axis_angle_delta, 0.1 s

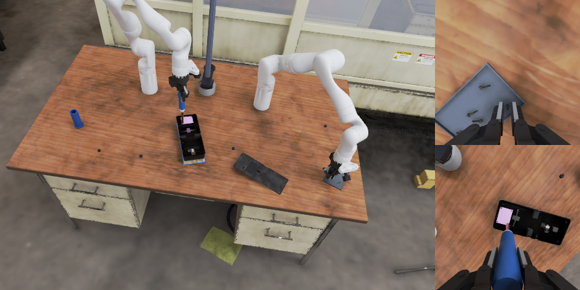R 337 -75 1020, 0 0 -100, 81 58 0, 30. L 516 691 804, 0 0 -100, 39 -92 0, 11. Camera 1488 197 2151, -62 -4 -79, -14 99 5

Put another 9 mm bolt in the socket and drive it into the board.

right position: 0.0 0.0 -0.5; rotation: 0.89 0.42 -0.14 0.1; gripper: 2.0
left position: 0.0 0.0 0.0
